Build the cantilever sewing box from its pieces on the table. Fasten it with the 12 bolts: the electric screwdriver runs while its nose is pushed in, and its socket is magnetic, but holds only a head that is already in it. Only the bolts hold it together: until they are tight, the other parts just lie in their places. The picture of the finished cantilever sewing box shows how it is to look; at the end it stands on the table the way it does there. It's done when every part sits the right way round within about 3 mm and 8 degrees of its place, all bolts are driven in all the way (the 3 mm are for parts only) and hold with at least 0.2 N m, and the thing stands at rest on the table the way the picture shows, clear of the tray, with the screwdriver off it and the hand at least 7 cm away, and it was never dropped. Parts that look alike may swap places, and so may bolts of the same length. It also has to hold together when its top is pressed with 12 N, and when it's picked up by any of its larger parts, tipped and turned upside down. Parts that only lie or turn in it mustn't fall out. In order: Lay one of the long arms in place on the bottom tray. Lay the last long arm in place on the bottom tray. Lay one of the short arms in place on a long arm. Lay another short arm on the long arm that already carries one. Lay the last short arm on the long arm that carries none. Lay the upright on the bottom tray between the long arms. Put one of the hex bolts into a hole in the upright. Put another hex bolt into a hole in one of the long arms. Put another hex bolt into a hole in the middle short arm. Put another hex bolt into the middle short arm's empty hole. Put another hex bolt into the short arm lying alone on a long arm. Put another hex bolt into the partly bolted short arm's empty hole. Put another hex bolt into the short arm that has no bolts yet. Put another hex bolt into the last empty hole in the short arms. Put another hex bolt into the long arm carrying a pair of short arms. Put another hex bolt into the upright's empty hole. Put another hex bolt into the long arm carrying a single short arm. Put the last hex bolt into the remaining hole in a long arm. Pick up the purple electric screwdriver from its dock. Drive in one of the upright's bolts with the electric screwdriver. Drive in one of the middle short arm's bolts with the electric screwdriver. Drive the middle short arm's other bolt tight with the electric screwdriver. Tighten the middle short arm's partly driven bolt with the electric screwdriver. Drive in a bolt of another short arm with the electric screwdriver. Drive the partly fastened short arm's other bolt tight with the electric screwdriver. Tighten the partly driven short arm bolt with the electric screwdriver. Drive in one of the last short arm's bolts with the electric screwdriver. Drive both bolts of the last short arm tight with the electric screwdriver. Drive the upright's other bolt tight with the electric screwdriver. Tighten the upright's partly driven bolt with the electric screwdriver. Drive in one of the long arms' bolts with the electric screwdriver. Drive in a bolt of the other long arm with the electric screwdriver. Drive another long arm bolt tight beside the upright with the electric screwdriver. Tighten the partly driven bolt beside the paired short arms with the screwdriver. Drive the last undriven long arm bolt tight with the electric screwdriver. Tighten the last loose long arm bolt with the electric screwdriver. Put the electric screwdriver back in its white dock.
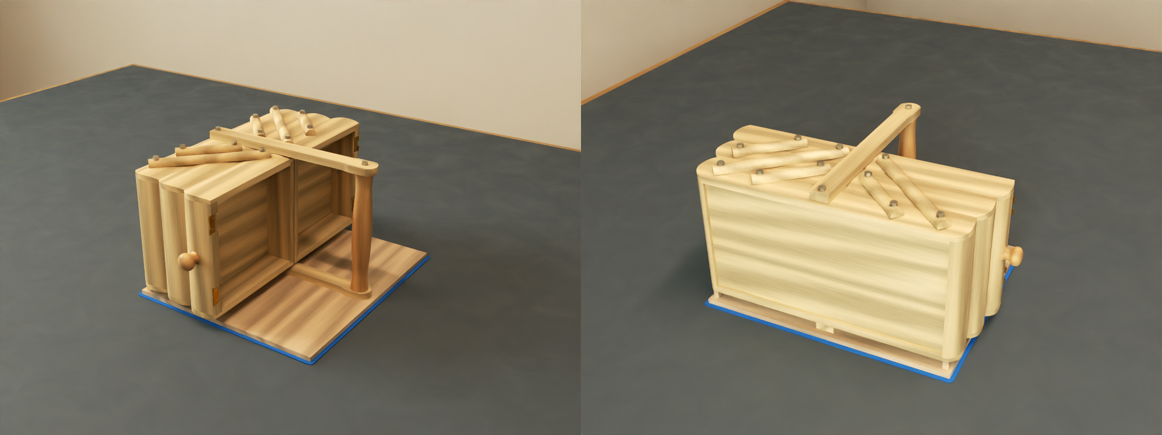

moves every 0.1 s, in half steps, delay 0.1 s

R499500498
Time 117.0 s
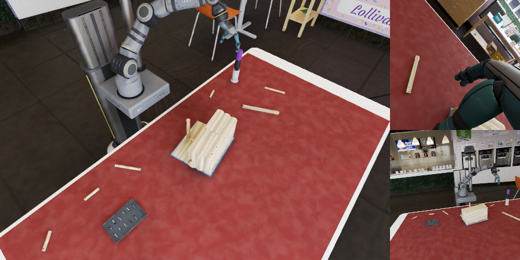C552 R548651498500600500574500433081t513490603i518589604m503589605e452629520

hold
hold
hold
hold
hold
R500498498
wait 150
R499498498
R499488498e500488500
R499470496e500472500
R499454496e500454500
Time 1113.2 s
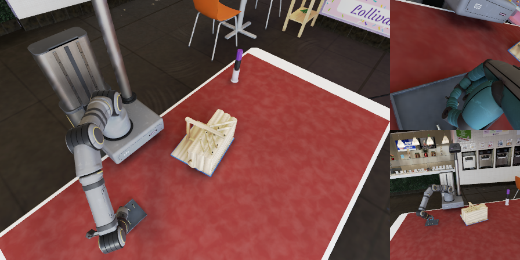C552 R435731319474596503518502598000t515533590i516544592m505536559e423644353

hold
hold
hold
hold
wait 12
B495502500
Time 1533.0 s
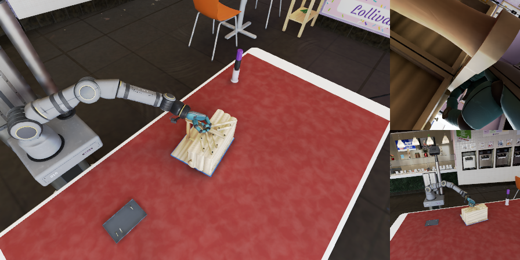C552 R521697402543535417589501546000t515534590i516544592m506536558e405650416

hold
hold
hold
hold
Rt500501499
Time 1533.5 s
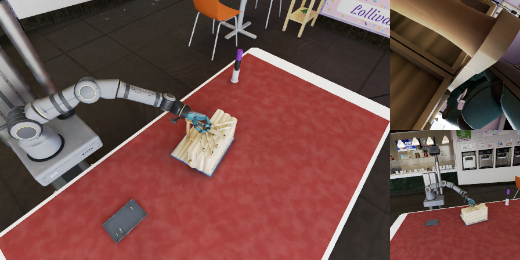C552 R521697402543535417589501546000t515534590i516544592m506536558e405650416

Rt500501500i500499500
Rt500499500i500501500
Rt500498500i500502500
Rt500497500i500503500
Rt500496500i499503500
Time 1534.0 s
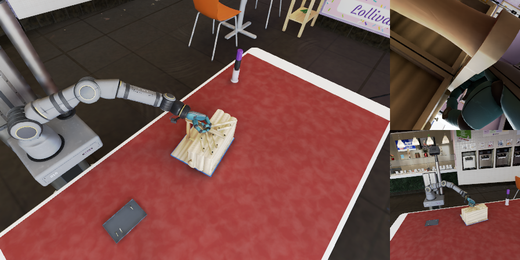C552 R521697402543535417589501546000t515533590i516544592m506536558e405650416

Ri499505500
Ri499505500
Rm500500501
Ri500501500
Rm500500502
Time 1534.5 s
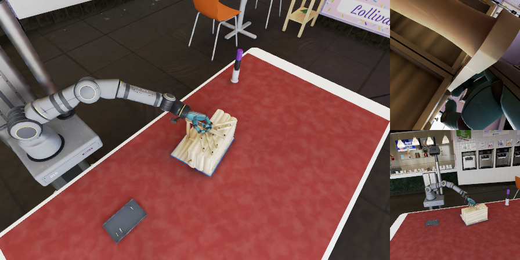C552 R521697402543535417589501546002t515529590i515550592m506536558e405650416

Rm500500502
hold
hold
hold
hold
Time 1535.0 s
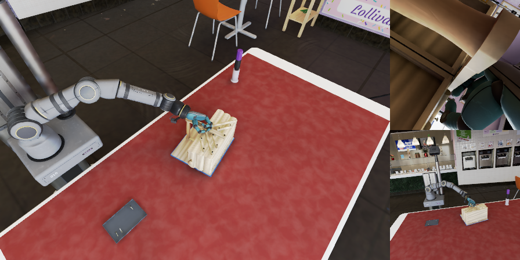C552 R521697402543535417589501546002t515529590i515550592m506536561e405650416

hold
hold
hold
hold
hold
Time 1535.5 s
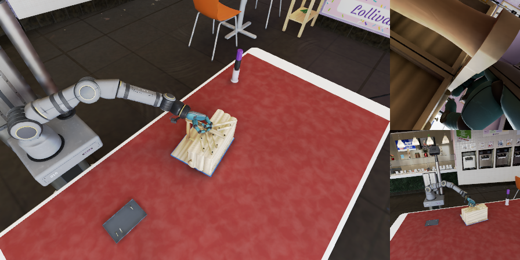C552 R521697402543535417589501546002t515529590i515550592m506536561e405650416

hold
hold
hold
hold
hold
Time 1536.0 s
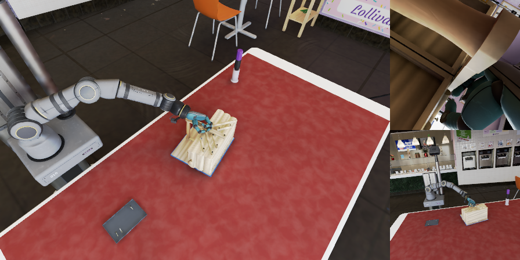C552 R521697402543535417589501546002t515529590i515550592m506536561e405650416

hold
hold
hold
Rm500500501
hold
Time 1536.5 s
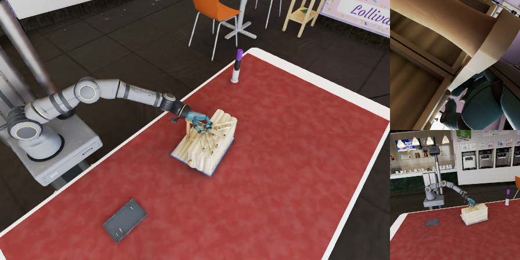C552 R521697402543535417589501546002t515529590i515550592m506536561e405650416

Rt500499500m500500501
hold
hold
Rm500500501
hold
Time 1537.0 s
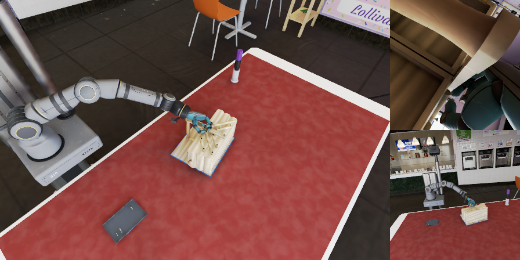C552 R521697402543535417589501546003t515528590i515550592m506536562e405650416

hold
hold
hold
hold
hold
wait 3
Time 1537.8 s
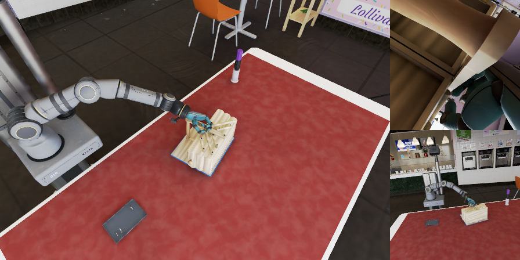C552 R521697402543535417589501546003t515528590i515550592m506536562e405650416

hold
hold
hold
hold
hold
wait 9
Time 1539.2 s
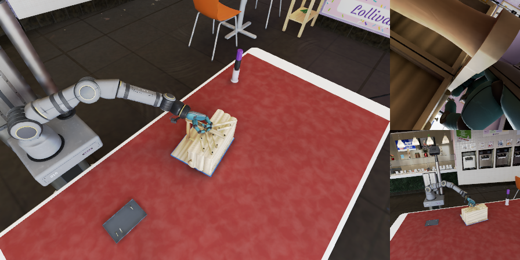C552 R521697402543535417589501546003t515528590i515550592m506536562e405650416

hold
hold
hold
R494492507
R488482516
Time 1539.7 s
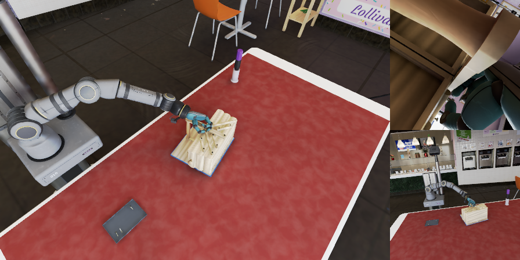C552 R521697402543535417589501546003t515528590i515550592m506536562e405650416

R485462521
R484442517504500501500
R471444485522500513500
R455458448543500527500t500502500i500498500
R438480415559500537500t500502499i500498499m500500499
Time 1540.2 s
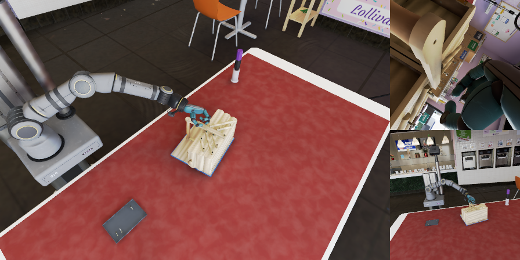C552 R518689405543538418589501546003t515528590i515550592m506536562e401642416

R427496402565498540500m500500498
R422508397565494540500t500502499
R420514395563492539500i500499500m500500498
R423518393559490539500m500500498
R423520393555490538500m500500498
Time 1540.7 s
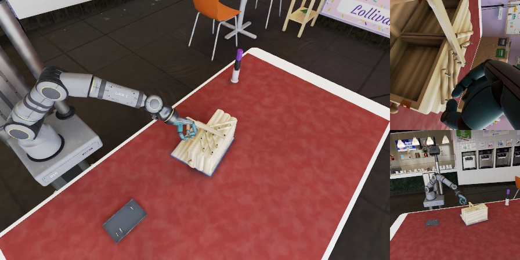C552 R501690385526581447587505550000t515530589i515548591m506536561e395621387

R424524396553490535500
R426528396549490534500t500500501i500501501m499500503
R426532396548490532500
R426536394544490531500m500500503
R426538396540490530500
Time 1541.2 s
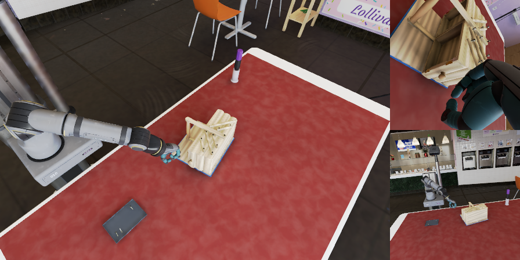C552 R484696363503598483581507558000t515531590i515548592m505536561e387625355

R427542399536490529500
R429544401532490528500
R429548401529490525500
R428550403520488519500
R426550406512488511500
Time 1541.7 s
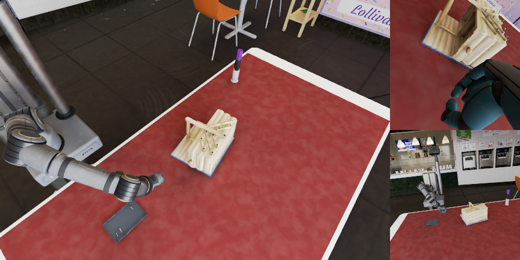C552 R467706341482598510574507566000t515531590i515549592m505536562e385640340

R426550406505488505500
R426552406501490502500
R429554411500488502500
R431556418498488501500
R441558428498490500500
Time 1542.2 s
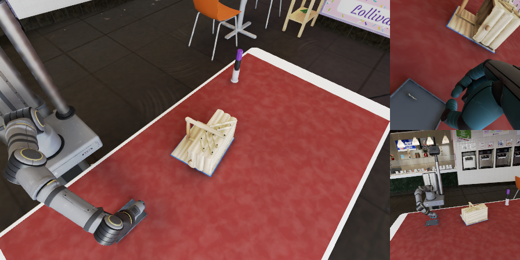C552 R450718320476596513568507573000t515531590i515549592m506536562e382652333

R452556441500492500500
R468550462500494500500
R480540479
R490524491
R497510497500498502500
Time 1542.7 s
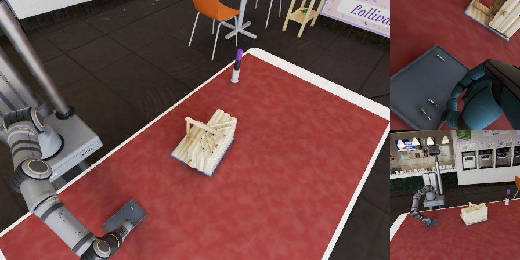C552 R440730308475596512563507577000t515531590i515549592m506536562e382663331

hold
hold
hold
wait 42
R498500501498504500500
R493502503498510501500
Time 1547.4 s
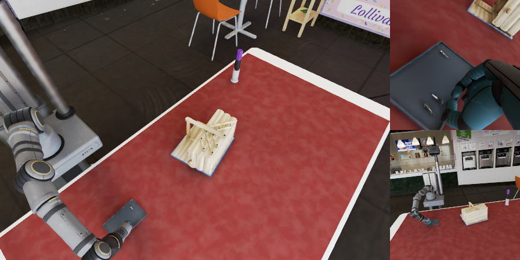C552 R440731308474596511562508578000t515531590i515549592m506536562e382664332

R488504505495518503500
R484508508492522506500
R483512510492522506500
R486518507495518505500
R493520504
